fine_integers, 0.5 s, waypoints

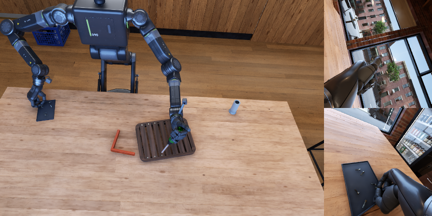R 379 -365 758, 14 16 -98, 80 -59 1, 0, tips 18 40 103, 19 55 105, 7 43 70, -10 40 62, -21 40 55. L 695 411 1019, 64 -60 48, -69 -72 2, 0, tips 65 -95 79, 22 -36 70, 5 -33 68, -11 -28 62, -28 -39 73. Base. Camera 1212 330 1881, -61 3 -79, -2 100 6
37885,-36451,75834,-27172,-13738,-2968,0,1816,4034,10337,1912,5502,10486,676,4319,6961,-973,3992,6158,-2118,3967,5536,69485,41101,101859,12459,-4758,20907,0,6519,-9456,7930,2160,-3610,7045,518,-3253,6766,-1062,-2800,6167,-2757,-3918,7273,0,0,0

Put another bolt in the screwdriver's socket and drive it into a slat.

37093,-35574,75498,-27131,-13690,-2906,0,1729,3708,10672,1814,5756,10814,581,4325,7071,-964,4018,6289,-2104,3974,5631,69470,41168,101939,12485,-4778,20899,0,6405,-9519,7930,2242,-3867,6527,512,-3642,6168,-1113,-3122,5757,-2759,-3894,7009,8,0,-1
